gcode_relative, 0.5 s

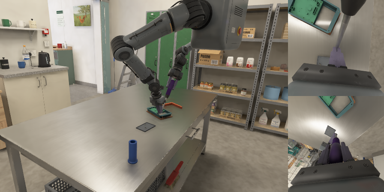R 291 -39 246, -1 54 -84, -74 -57 -36, 34. L 288 77 99, 0 -38 -93, -100 0 0, 1. Base. Camera -387 1042 561, 62 -73 -29, -76 -65 3

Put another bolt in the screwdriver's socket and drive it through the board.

T1 G91 G1 X-0.5 Y-0.5 Z-0.3 A-2.0 B11.4 C-17.4 S24.2
T2 G91 G1 X0.0 Y0.0 Z0.0 A0.0 B0.0 C0.0 S0.0
